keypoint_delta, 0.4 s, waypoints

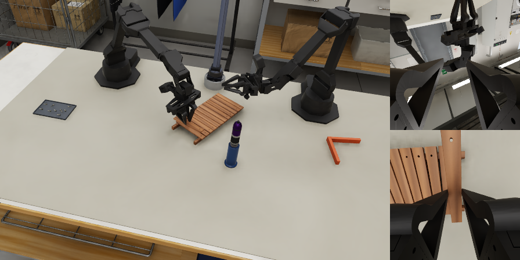R 2 815 912, 11 99 -7, -66 2 -75, 20. L 146 691 980, -99 -1 -14, 13 -26 -96, 36. Camera 887, 3 69 73, 100 -4 0

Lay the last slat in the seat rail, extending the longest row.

R503517497485503500489502507 L500500500500500500500500500
